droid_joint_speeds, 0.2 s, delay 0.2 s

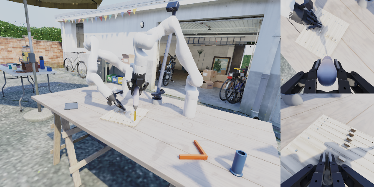R joints -10 60 -34 99 -13 51 135, 379 -78 36, -49 52 -70, 67 74 8, 6. L joints 39 35 40 85 -38 84 -40, 475 118 223, -23 -27 -94, -74 67 -1, 36. Camera 1170 656 466, -78 -57 -27, -60 80 6

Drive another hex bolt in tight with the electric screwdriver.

[0.00, 0.00, 0.00, 0.00, 0.00, 0.00, 0.00, 0.90, -0.03, 0.05, -0.02, 0.00, -0.02, -0.03, 0.04, 1.00]
